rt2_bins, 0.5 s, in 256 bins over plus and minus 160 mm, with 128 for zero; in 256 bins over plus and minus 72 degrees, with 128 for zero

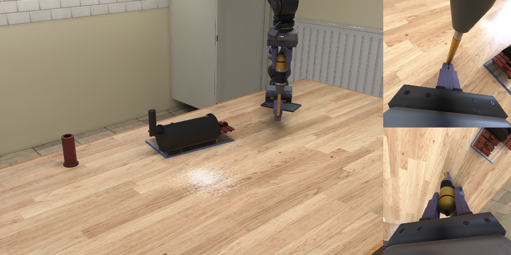R 480 0 265, -6 10 -99, -86 -52 0, 35. L 471 11 73, 52 -60 -60, -76 -65 -1, 2. Base. Camera 1435 -1183 647, -71 59 -38, 64 77 -1

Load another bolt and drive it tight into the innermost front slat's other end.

0 128 127 128 128 128 118 255 128 128 128 128 128 128 255 128 128 128
